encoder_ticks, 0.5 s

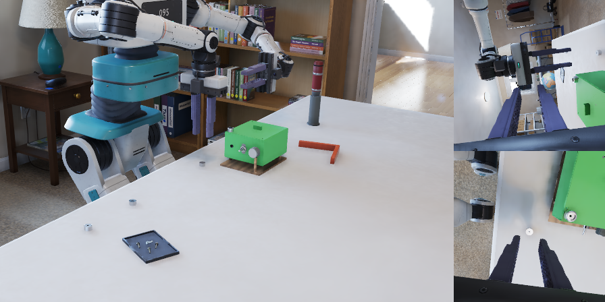R joints 100 34 -108 119 -89 75 -7, 368 -110 106, 0 0 -100, 100 0 0, 34. L joints 57 65 -81 106 -5 49 -21, 400 75 230, 0 -100 0, 0 0 -100, 30. Torso joints 335. Camera 1226 -1449 615, -47 81 -34, 86 51 3
3189,2431,818,3399,1041,2901,1972,34,2696,2784,1128,3252,1986,2609,1807,30,335

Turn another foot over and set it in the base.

3152,2418,767,3384,985,2851,1980,34,2702,2788,1130,3257,1986,2608,1815,30,330
